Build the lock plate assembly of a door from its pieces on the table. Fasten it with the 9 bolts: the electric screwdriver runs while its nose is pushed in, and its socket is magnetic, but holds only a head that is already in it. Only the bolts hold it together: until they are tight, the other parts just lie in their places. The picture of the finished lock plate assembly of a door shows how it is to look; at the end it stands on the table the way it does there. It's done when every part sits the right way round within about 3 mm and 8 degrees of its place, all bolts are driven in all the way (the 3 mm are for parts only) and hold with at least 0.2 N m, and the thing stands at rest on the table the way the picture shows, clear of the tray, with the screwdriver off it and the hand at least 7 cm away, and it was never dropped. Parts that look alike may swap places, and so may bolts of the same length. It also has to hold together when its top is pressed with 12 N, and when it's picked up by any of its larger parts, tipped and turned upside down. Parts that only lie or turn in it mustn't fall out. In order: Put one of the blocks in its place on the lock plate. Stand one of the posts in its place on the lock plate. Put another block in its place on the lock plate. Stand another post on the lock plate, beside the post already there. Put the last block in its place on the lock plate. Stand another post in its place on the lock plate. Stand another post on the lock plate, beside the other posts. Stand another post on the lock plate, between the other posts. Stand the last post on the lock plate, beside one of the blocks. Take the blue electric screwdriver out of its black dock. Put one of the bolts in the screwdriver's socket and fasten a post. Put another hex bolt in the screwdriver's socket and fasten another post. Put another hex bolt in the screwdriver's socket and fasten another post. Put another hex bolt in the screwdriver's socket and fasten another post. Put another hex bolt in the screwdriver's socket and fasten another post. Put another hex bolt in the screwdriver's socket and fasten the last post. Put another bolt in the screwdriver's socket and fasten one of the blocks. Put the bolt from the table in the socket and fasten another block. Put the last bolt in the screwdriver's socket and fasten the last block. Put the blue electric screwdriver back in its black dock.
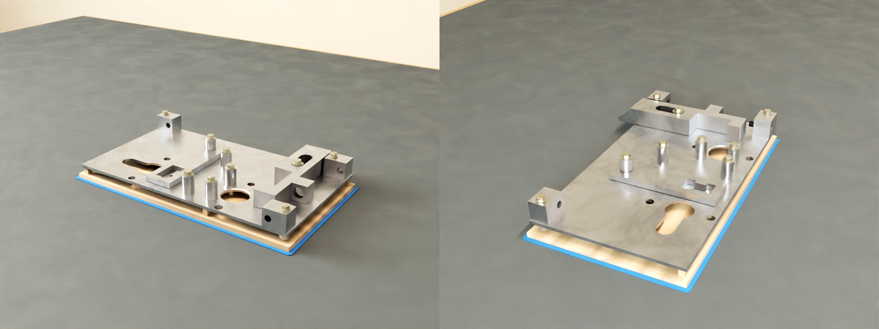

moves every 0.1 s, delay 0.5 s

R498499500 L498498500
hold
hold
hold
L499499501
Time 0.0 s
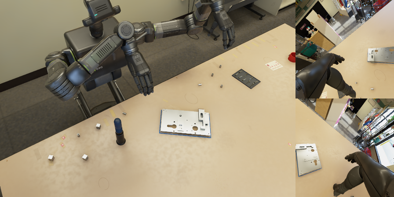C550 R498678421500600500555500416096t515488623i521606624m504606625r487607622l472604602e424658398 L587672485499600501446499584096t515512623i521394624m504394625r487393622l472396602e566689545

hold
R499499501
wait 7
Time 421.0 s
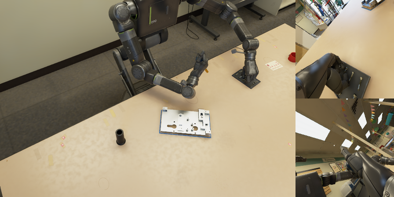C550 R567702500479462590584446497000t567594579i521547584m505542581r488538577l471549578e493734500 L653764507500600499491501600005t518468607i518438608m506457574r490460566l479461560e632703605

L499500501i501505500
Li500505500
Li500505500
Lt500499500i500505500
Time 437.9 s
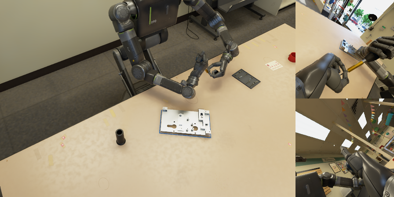C550 R567702500479462590584446497000t567594579i521547584m505542581r488538577l471548578e494734500 L591743501407532484478485596000t518462606i519448608m506456569r490459562l479460556e617723610

L498499499506511504500
L498499499506511504500
L498499499506511504500
L498499499506511504500
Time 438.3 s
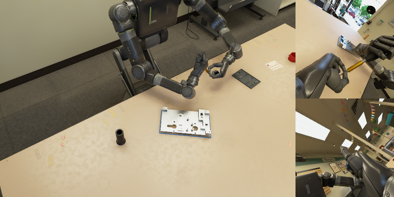C550 R567702500479462590584446497000t567594579i521547584m505542581r488538577l471548578e494734500 L591742501404528500493476597000t518462606i519448608m506456569r490459562l479460556e619722601

L499498499506511504500
L498499499506511503500
L498499499506511503500
L498499500506511504500
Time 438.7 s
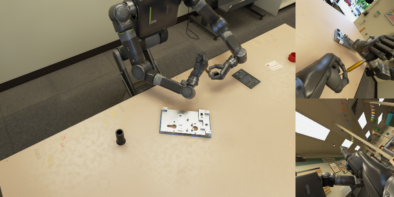C550 R567702500479462590584446497000t567594579i521547584m505542581r488538577l471548578e494734500 L591742501404521518510468594000t518462606i519448608m506456569r490459562l479460556e620721591

L498499500506510504500
L498499500503506502500
hold
Rl500499498
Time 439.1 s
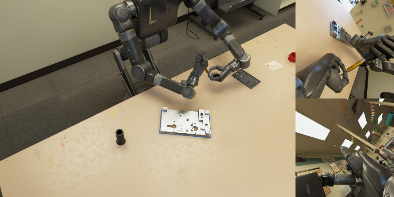C550 R567702500479462590584446497000t567594579i521547584m505542581r488538577l471548578e494734500 L591742501407514535527461588000t518462607i519448608m506456569r490459562l479460556e619719581

hold
hold
Ri500499495m501500494
hold
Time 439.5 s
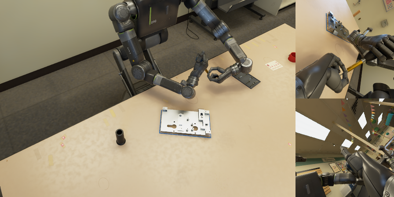C550 R567702500479462590584446497000t567594579i521547584m505542581r488538577l471548578e493735500 L591742502410508544536457583000t518462607i519448608m506456569r490459562l479460556e618718574

hold
hold
hold
hold
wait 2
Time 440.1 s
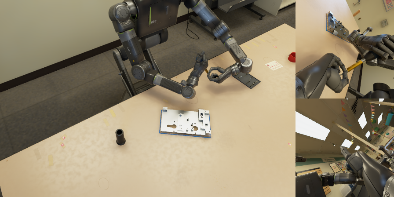C550 R567702500479462590584446497000t567594579i521547584m505541580r488538577l471548578e494735500 L591742502410508544536457583000t518462607i519448608m506456569r490459562l479460556e618718574

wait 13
L499499500
L500501501
L500502501500497501500
L500502502499490502500
L500502502497485503500e502508529
L501502503497484503500
L500501502497485504500
L500501501497487504500
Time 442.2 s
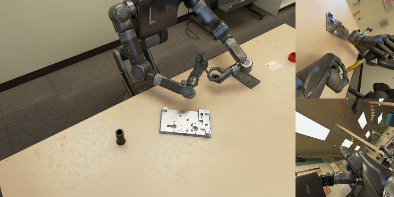C550 R567702500479462590584446497000t567594579i521547584m505541580r488538577l471548578e494735500 L591743502410508542535458584000t518462606i519448608m506456569r490459562l479460556e618719575

L499501500498491503500
L499500500499495501500
hold
hold
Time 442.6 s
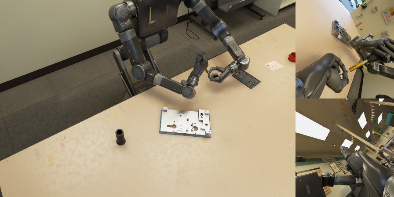C550 R567702500479462590584446497000t567594579i521547584m505541580r488538577l471548578e494734500 L591744502402505522518463591000t518462606i519448608m506456569r490459562l479460556e618722587

hold
hold
hold
hold
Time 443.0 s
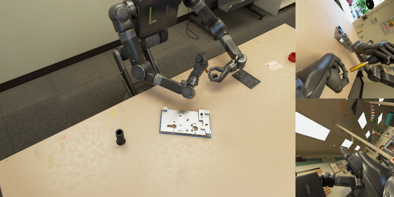C550 R567702500479462590584446497000t567594579i521547584m505541580r488538577l471548578e494734500 L591744501401503513511465593000t518462606i519448608m506456569r490459562l479460556e617724591

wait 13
L498497500
L497495500
L497495500
L497496500
hold
L498498500
hold
L497499500
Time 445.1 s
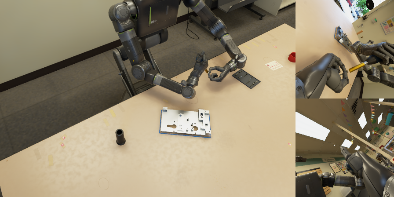C550 R567702500479462590584446497000t567594579i521547584m505541580r488538577l471548578e494734500 L591743501401503513511465593000t518462606i519448608m506456569r490459562l479460556e617724591

hold
L497500501
L497499502
L496499501i501503498
L497499501
L497499500501500499500
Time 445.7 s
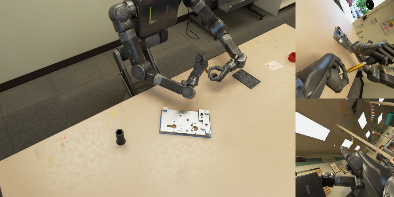C550 R567702500479462590584446497000t567594579i521547584m505541580r488538577l471548578e494734500 L590743501401503513511465593000t518462606i519448608m506456569r490459562l479460556e617724592

L498499500500501497500
Rm500500494 L499498500499502494500
L499498500499503492500
L500498500499503492500
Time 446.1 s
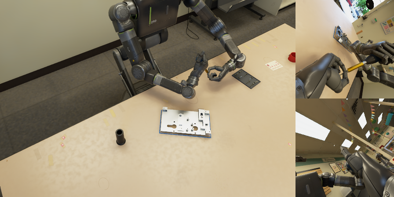C550 R567702500479462590584446497000t567594579i521547584m505541580r488538577l471548578e494734500 L590743501401503513511465593000t518462606i519448608m506456569r490459562l479460556e617724592

L500497500499503492500
L500497499500503493500
L500496499500502495500
L499496499499501497500
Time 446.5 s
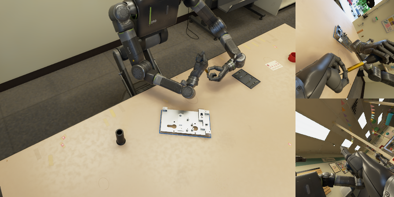C550 R567702500479462590584446497000t567594579i521547584m505541580r488538577l471548578e494734500 L589743501401508515511464593000t518462606i520448608m506456569r490459562l479460556e618723592

L498497501497497497500
L498497501495492496500
L498497502494489496500
L499497501494489496500
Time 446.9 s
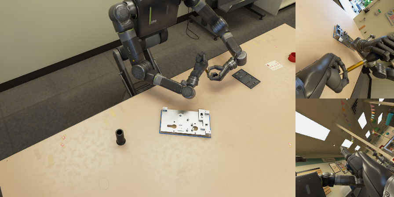C550 R567702500479462590584446497000t567594579i521547584m505541580r488538577l471548578e494734500 L590743501404518519511464593000t518462606i520448608m506456569r490459562l479460556e620721590

L499498501494489496500
L498498501494489496500
L498498501494489495500
L498497501493489495500
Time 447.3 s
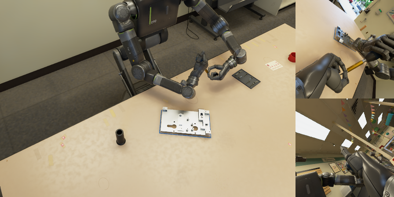C550 R567702500479462590584446497000t567594579i521547584m505541580r488538577l471548578e493734500 L590743501404524511503468595000t518462606i520448608m506456569r490459562l479460556e620721597

L499497501493489496500
L498498501494489496500e497498520
L498498501494488496500
L498498501494489496500
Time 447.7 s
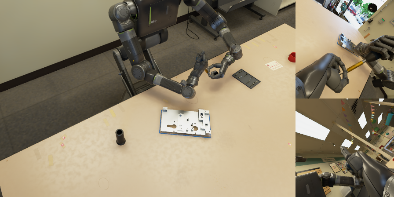C550 R567702500479462590584446497000t567594579i521547584m505541580r488538577l471548578e493734500 L590743501405530493486477596000t518462606i520448608m506456569r490459562l479460556e619722606

L498498501494489496500
L498498501494490496500
L498498501496493497500
hold
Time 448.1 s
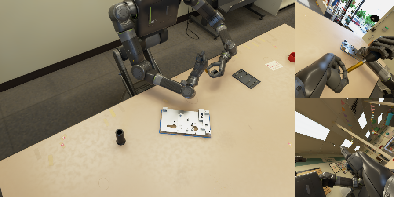C550 R567702500479462590584446497000t567594579i521547584m505541580r488538577l471548578e493734500 L590743501409535475469487594000t517462606i520448608m506456569r490459562l479460556e617721614

hold
Rl500499498 L498500500
hold
hold
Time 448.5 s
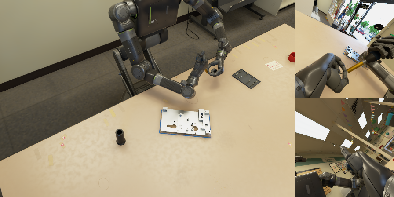C550 R567702500479462590584446497000t567594579i521547584m505541580r488537577l471548578e493734500 L590742501416537459455497589000t518462606i520448608m506456569r490459562l479460556e616721620

hold
Li500502499
Rm500500494
hold
